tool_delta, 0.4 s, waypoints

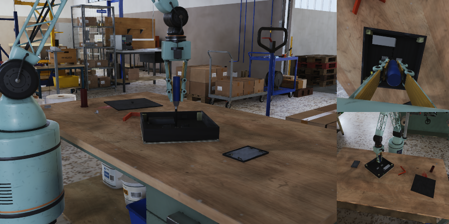R 35 256 1468, 1 100 2, 99 -2 12, 31. Base. Camera 419, 0 22 98, 100 0 0

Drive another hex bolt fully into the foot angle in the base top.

R500499506500500500469 B500500500
